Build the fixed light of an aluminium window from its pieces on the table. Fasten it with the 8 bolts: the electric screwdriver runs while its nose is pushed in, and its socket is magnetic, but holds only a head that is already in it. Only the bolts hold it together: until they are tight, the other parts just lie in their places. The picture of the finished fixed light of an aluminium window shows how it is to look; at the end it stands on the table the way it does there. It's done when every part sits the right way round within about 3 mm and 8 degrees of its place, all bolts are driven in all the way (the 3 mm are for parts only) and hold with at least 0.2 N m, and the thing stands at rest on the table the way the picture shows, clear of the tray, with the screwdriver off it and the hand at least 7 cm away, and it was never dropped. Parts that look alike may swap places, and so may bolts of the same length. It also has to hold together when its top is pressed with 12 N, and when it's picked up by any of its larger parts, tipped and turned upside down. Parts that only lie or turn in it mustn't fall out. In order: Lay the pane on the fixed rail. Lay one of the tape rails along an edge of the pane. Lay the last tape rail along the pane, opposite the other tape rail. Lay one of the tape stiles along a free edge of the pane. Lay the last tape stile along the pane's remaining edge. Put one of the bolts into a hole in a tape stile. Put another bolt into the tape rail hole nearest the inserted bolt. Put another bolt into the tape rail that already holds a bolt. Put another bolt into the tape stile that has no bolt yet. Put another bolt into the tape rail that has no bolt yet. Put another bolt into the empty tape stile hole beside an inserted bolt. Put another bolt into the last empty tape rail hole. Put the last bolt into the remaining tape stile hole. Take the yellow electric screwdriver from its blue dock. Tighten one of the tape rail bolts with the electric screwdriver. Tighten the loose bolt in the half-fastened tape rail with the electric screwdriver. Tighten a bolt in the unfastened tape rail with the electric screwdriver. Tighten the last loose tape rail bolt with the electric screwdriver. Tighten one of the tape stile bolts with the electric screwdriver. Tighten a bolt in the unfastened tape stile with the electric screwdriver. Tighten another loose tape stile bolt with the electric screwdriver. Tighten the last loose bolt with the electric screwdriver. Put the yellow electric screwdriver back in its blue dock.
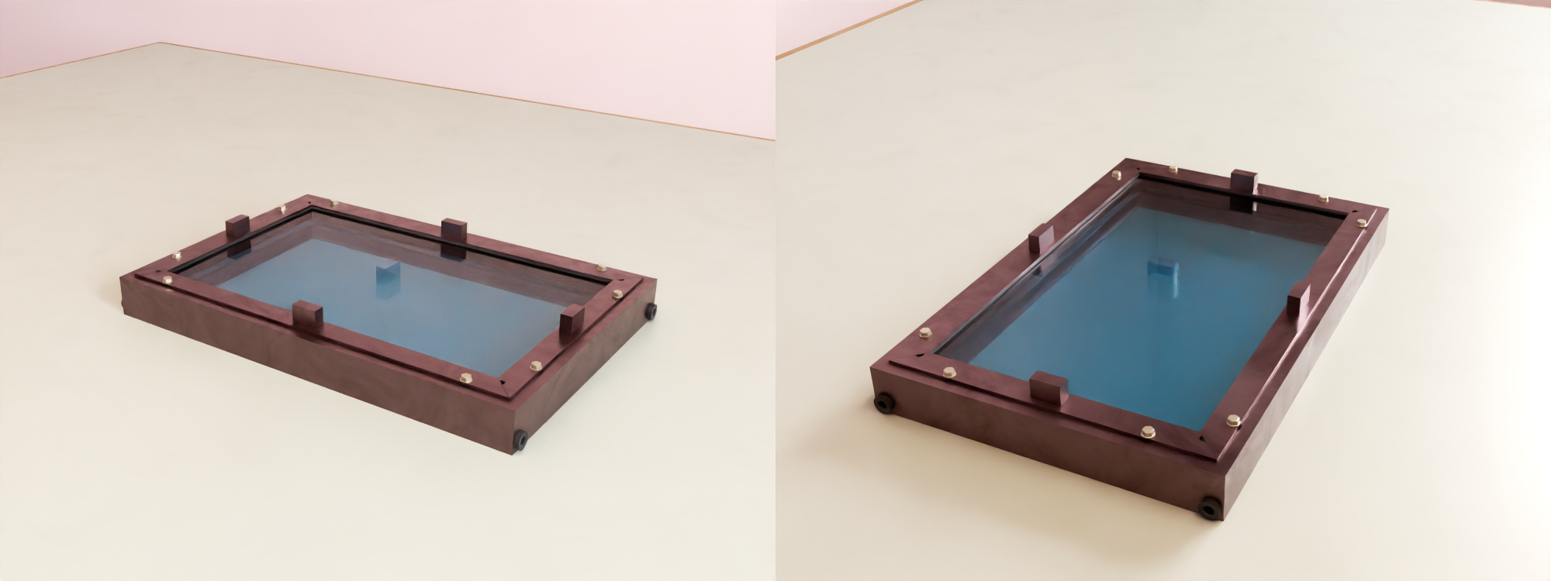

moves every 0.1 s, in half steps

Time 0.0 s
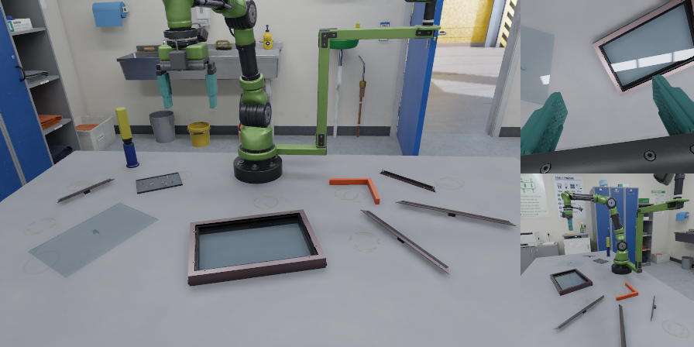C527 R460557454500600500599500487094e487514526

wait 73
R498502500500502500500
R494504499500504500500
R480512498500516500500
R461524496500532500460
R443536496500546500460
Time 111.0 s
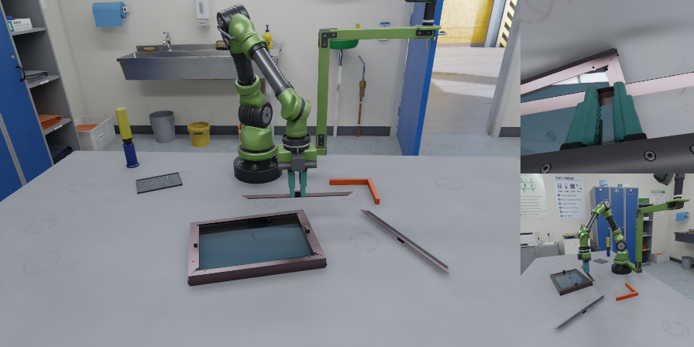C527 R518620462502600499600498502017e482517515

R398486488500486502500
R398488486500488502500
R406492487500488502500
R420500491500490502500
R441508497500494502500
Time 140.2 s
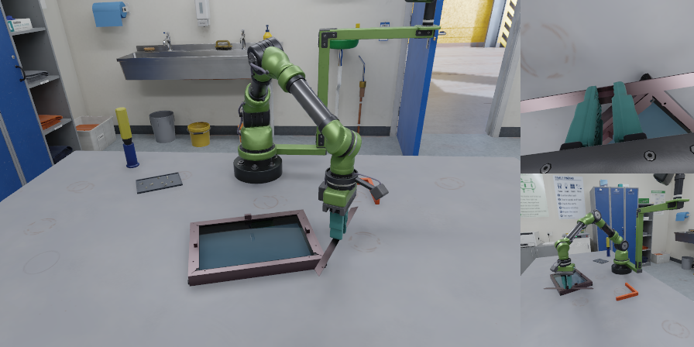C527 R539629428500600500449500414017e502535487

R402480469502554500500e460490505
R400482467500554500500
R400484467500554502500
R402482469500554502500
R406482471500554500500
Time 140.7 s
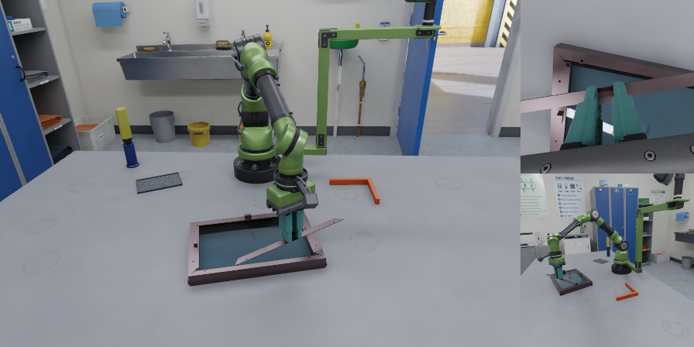C527 R512623420500600501412500452017e493534488

R414482474500550500500
R429488480500540500500
R450492488500528500500e479504496
R475496493500514502500
R494498497500504502500
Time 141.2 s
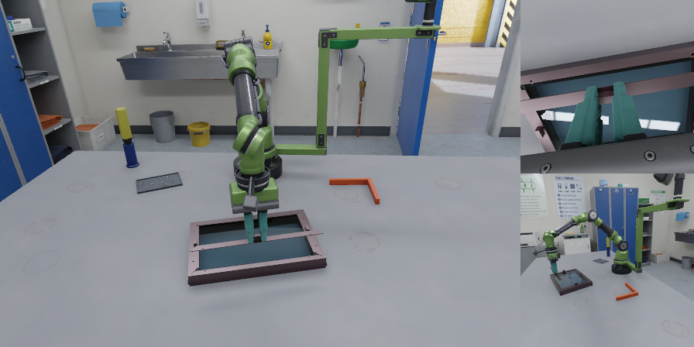C527 R495620415501600500401501484017e487535487

R498500498500502500500
hold
hold
hold
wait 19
R500502500
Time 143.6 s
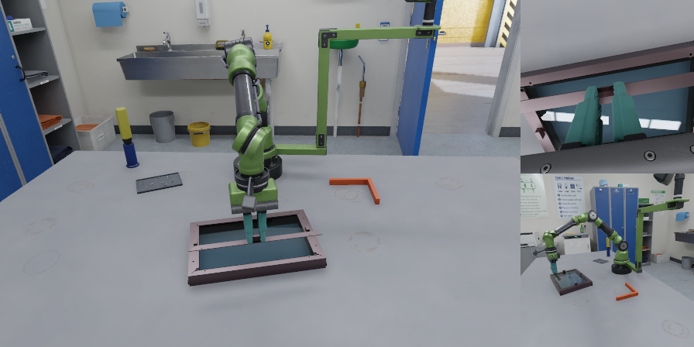C527 R495620415500600500401501484017e487535487

R500508498
R502524498
R502538498
R502544498
R502542496
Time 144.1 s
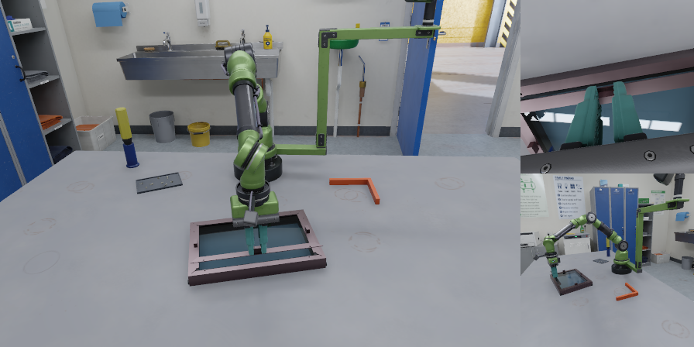C527 R495629414500600501401501484017e488538485

R500536498
R500526498
R502516498
R502508498
R500506500
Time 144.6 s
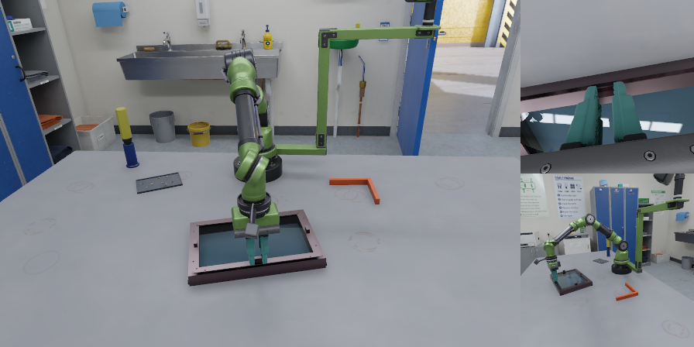C527 R495634414500600500401500484017e488540482

R498506502
R498506502
hold
R500504502
R500504504
hold
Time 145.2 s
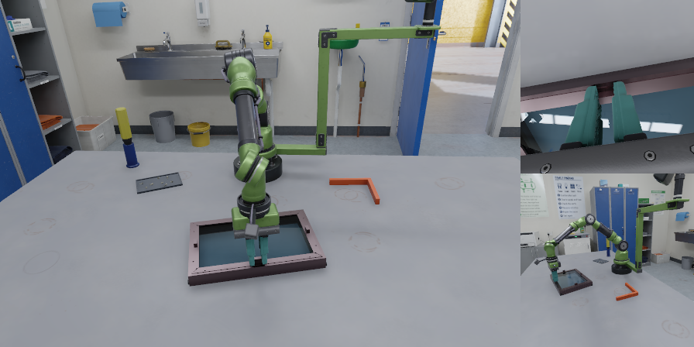C527 R495635414500600500401500484017e488540482

R500504504
hold
R498504504
hold
R498504504
hold
R498506502
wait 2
R498506502500500500500
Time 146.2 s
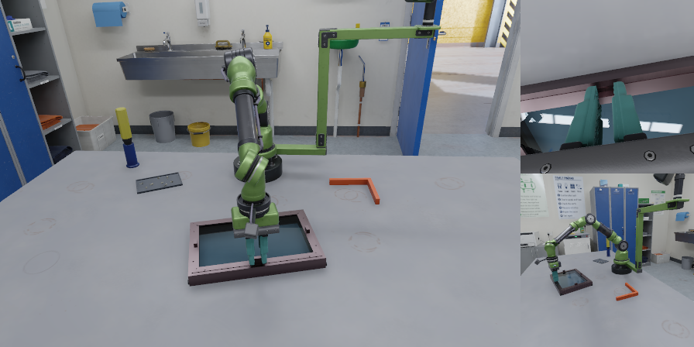C527 R495635415500600500401500484017e487540483

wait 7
R498504502
hold
hold
hold
R500502504
R500504502
hold
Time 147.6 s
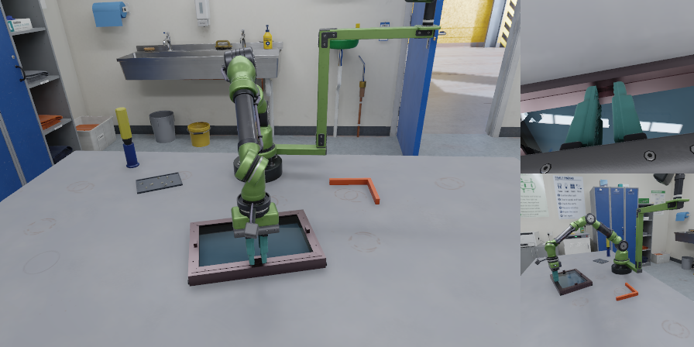C527 R495635415500600500401500484017e487540483

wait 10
R500500498500500500515
R498500498500500500513
hold
R500500500
hold
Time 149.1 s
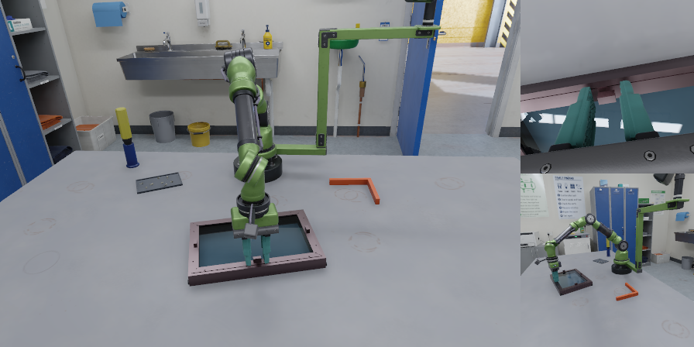C527 R495635415500600500401500484030e487540483

hold
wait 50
R500496500
R500488502
R498482504
R493482509
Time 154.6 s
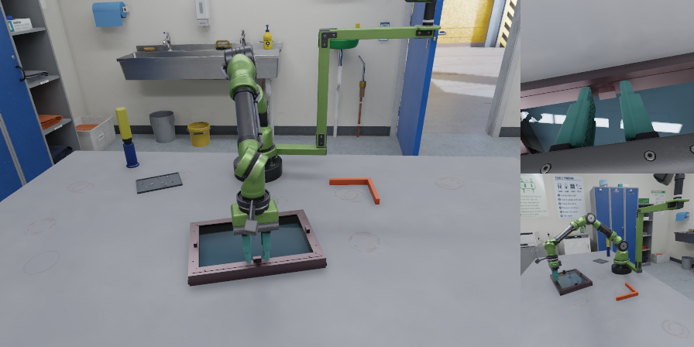C527 R495633415500600500401500484030e488538484

R480484522500498500540
R462486541500498500540
R448488558500496500540e471462544
R440488569500496500540
R436490576500496500540
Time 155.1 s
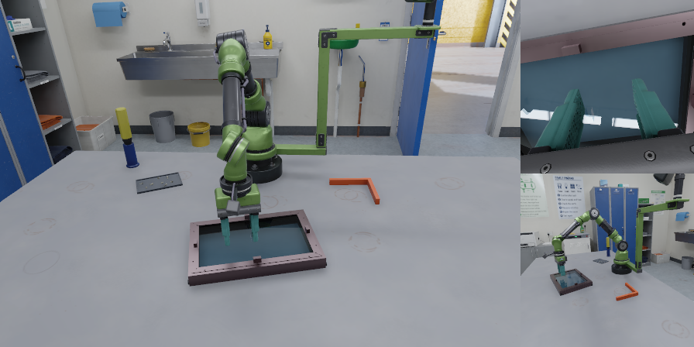C527 R484629428500600499402500482061e482529494

R435490578502496500531
R433490578502496500500
R434488576502496500500
R434488576500496502500
R433486578500496502500
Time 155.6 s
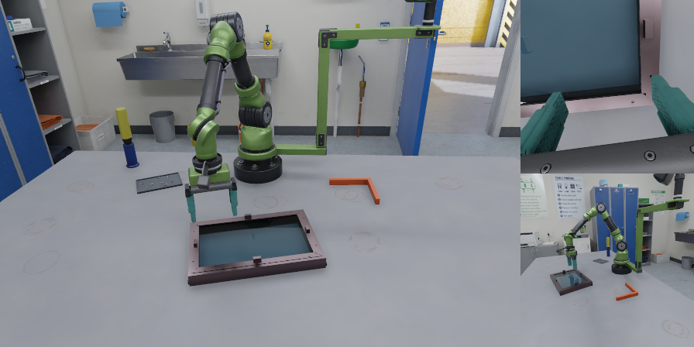C527 R466626450500600499402500478092e478520510

R433486578502496500500
R433488578502496500500
R435488578502496500500
R436488576500494502500
R434488576
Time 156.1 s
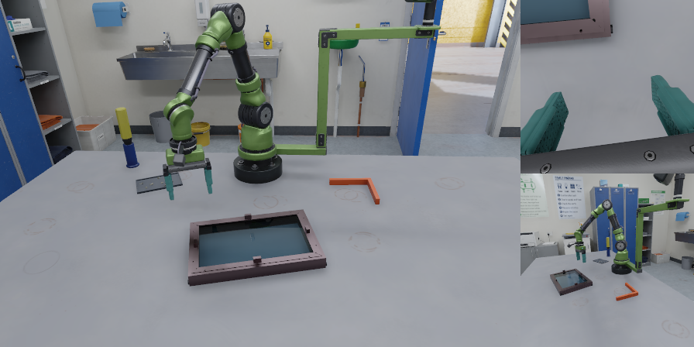C527 R447622472500600499404500473092e478515524

R430488576502496500500
R432490576502496500500
R436492576500496500500
R438492578502496500500
R437490580502496502500
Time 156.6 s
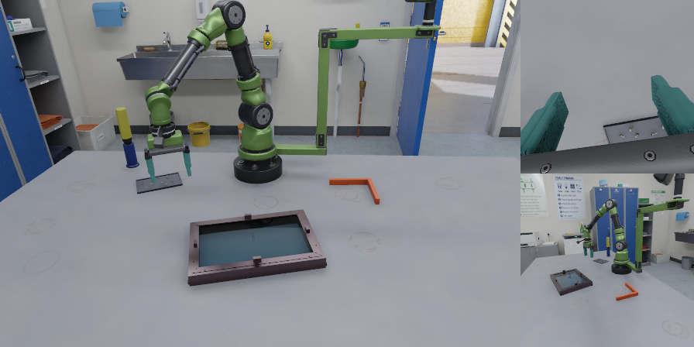C527 R429620494501600500405501470092e477514531

R435490580500496502500
R431490578500496500500
R434490570502496500500
R448492554502496502500e481506492
R464496536
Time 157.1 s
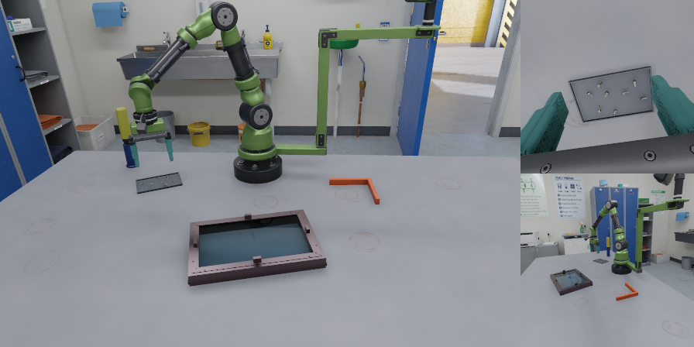C527 R412617513500600500406500466092e473515532

R482498516500498500500
R493500507
hold
hold
hold
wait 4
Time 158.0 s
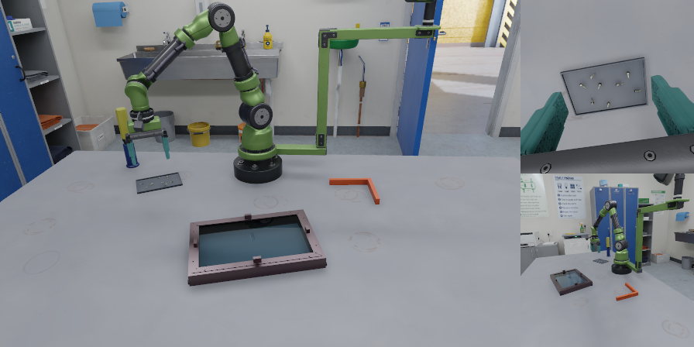C527 R410617516500600500406500466092e472515532

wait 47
R500500502
R500502504500502500500
R498512514500508500500
R492530533500518500500
R486544552500528500460e474510487
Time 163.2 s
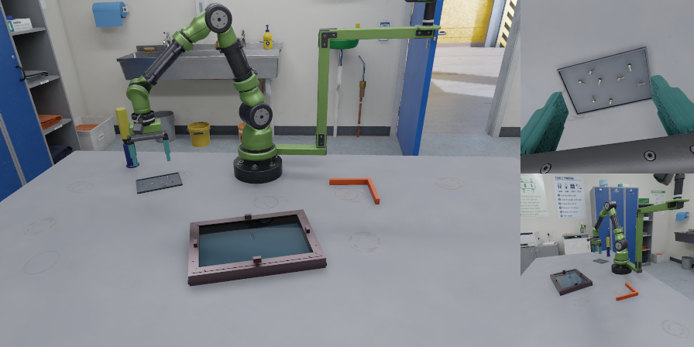C527 R409621521500600500403500475092e470516532

R485552566500536500460
R490552572500538500460e464516482
R492544569500534500500
R494532551502524502500e475514489
R499518528502514502460
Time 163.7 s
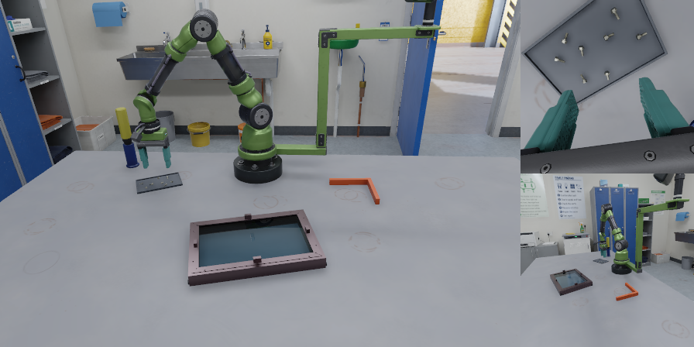C527 R406633538500600500400500505061e460520528

R501508508500504500460
R498502502500500500460
hold
R500500498500500500500
hold
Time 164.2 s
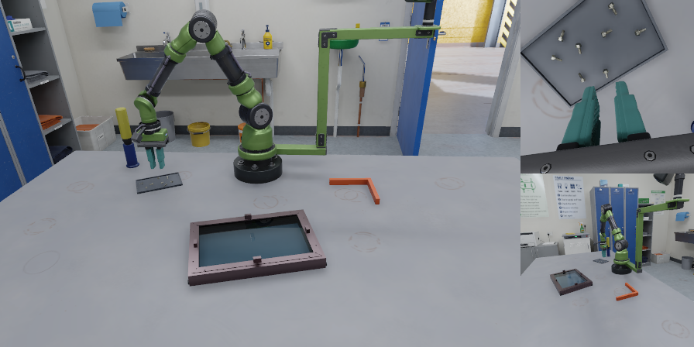C527 R406633538500600500400500505014e460521528

hold
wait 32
R500504496
R499512490500498500500
R498522480
R497528474500496500500
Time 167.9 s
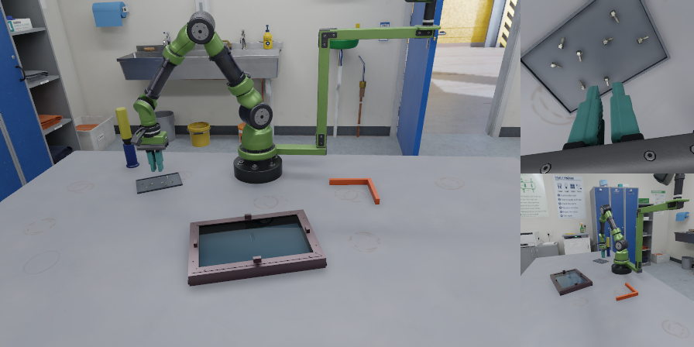C527 R406636536500600500400500504013e458522526

R497526478
R498520486
R501516492
R500512496
R500508500
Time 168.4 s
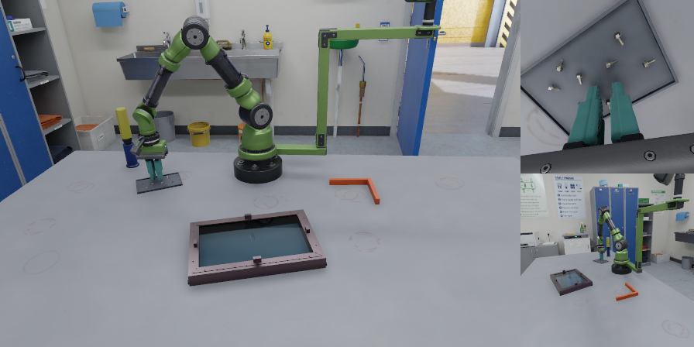C527 R406642532500600500400500503013e454524524

R500504502
R502504502
R502506500
R500506500
hold
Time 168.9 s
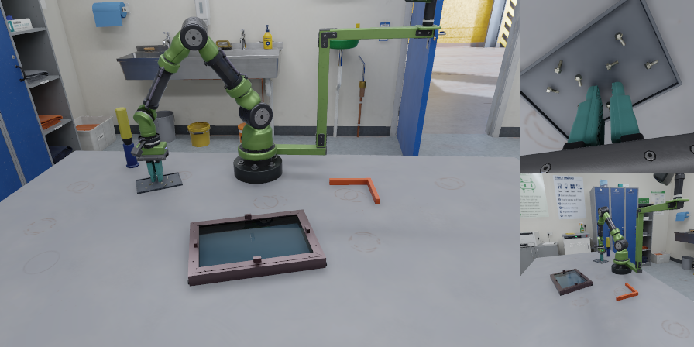C527 R406643532500600500400500503013e454525524

R500502502500498500487
hold
hold
hold
hold
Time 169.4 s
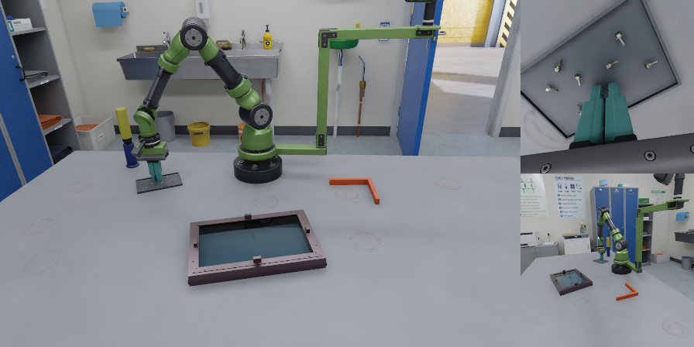C527 R406643532500600500400500502006e454525524

hold
hold
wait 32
R502496500
R502486498
R503472492500498498500
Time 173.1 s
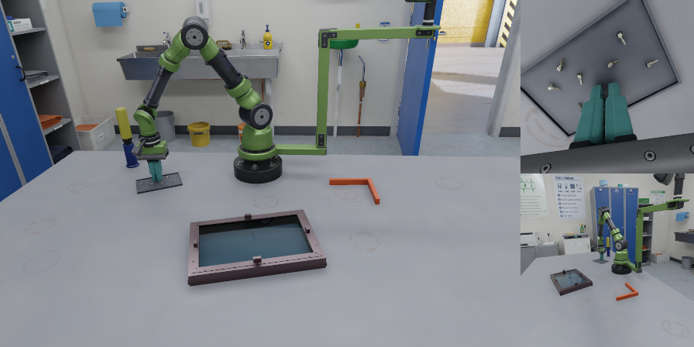C527 R406642532500600500400500502006e455524524

R504464485497494494500
R512474462492486485500
R521488437487478477500
R529492422483472472500
R539488417478468468500
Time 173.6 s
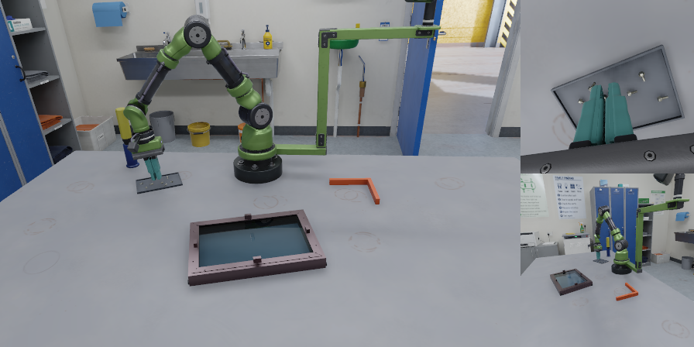C527 R411635519517598492402516485006e455524523

R547488416474466469500
R551490416472466469500e481518478
R552492413468468469500
R554492413466470470500
R555490419465472472500
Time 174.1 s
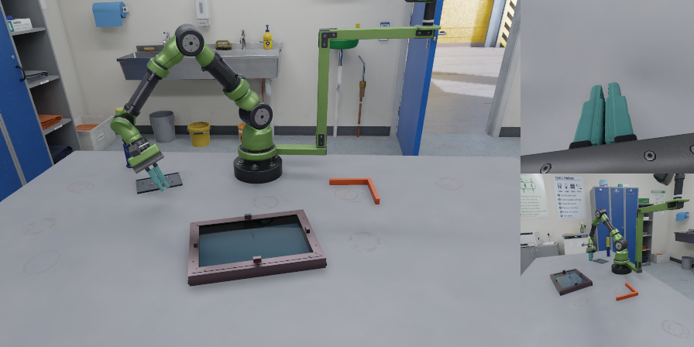C527 R424633495549584477420533449006e450529519

R560486423465472472500e481524478
R562484426463474474500
R566484430459476475500
R571480437457478475500
R576478441457480477500e492518481
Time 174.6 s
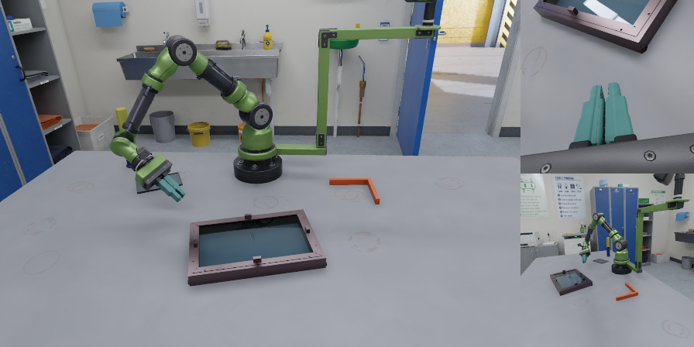C527 R440629477572560466442526423006e444535516

R578478445457484477500
R579482451457486479500
R564492460464490482500
R547502472474494487500
R528510485485496492500
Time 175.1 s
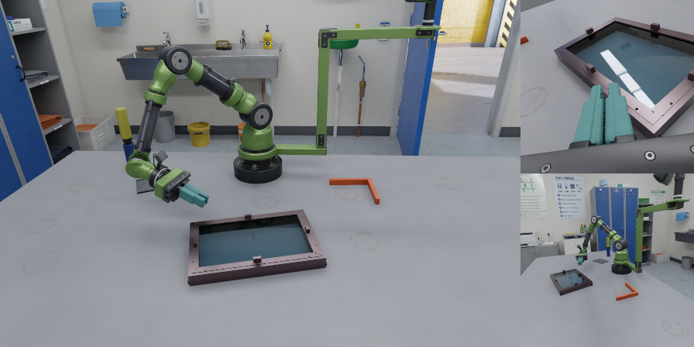C527 R461625463587529459457502410006e440541512

R513512492494498497500
R504508498
R500504500
hold
hold
hold
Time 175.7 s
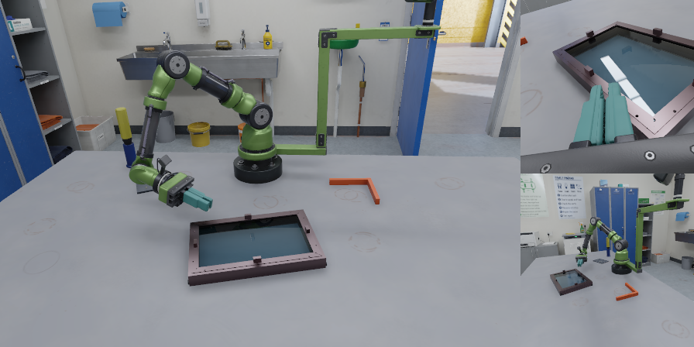C527 R463627462587527459458500409006e439543511

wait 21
R500500498
R499502494
R496504486
R491506475
R488508469
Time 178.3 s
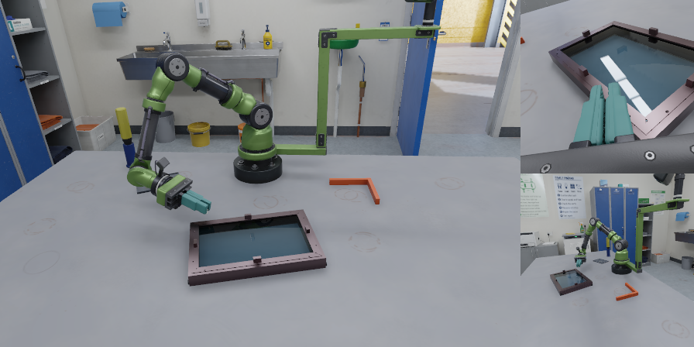C527 R462627459587527459458500409006e439545509

R491510475
R494510487
R495510494
R498510498
R500506500
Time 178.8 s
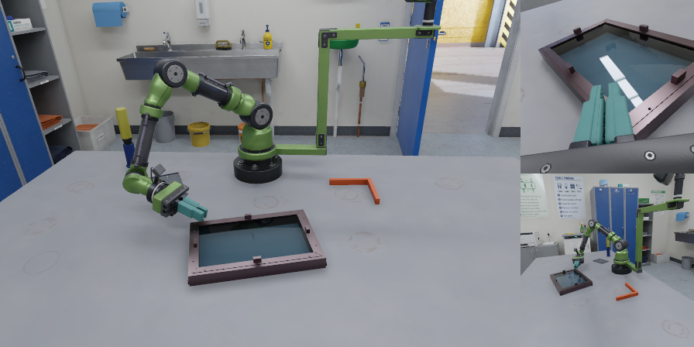C527 R460630455587527459458500409006e437548507

R500504502
R500506502
R500506500
R500506500
R500506500
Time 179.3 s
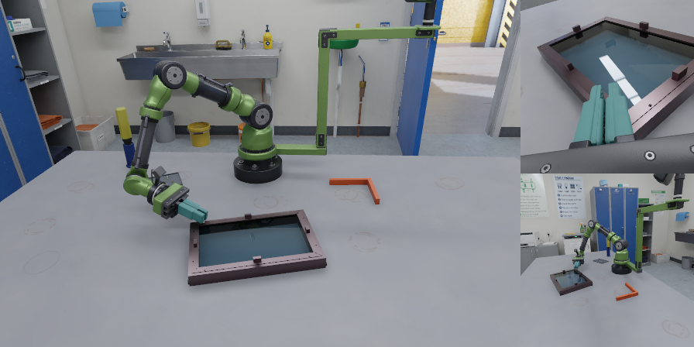C527 R460631455587527459458500409006e437549506

hold
R500502500
hold
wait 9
R500502500
R500502500500500500517
